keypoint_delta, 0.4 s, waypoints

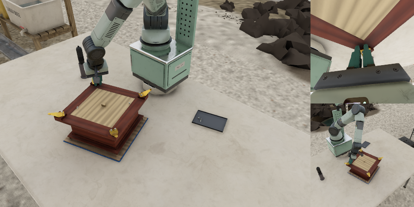R -267 659 942, -13 94 32, -93 -1 -37, 11. Camera 1583, 0 64 77, 100 0 0

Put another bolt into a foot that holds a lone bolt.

R500493500500501500500501500
